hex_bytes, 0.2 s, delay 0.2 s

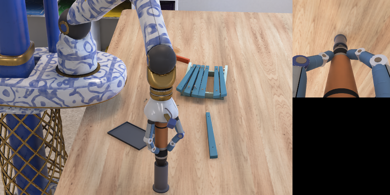R 39 756 1105, 1 100 -5, -97 2 25, 29, tips 0 -24 146, 21 8 145, -16 14 145. Base. Camera 903, 0 48 88, 100 0 0

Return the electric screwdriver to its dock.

802806819800800800E6D800800800800800800800800800800800800
